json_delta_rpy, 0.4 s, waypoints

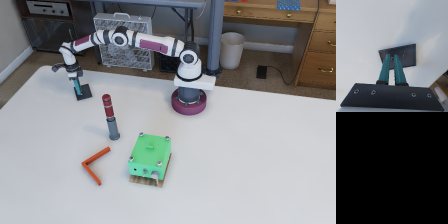R 48 -560 788, 0 0 -100, -95 -32 0, 10. Camera 1150 214 1787, -71 -20 -68, -24 97 -3

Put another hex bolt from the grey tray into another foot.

{"arm": {"position": {"x": -0.8, "y": 0.0, "z": -10.0}}}
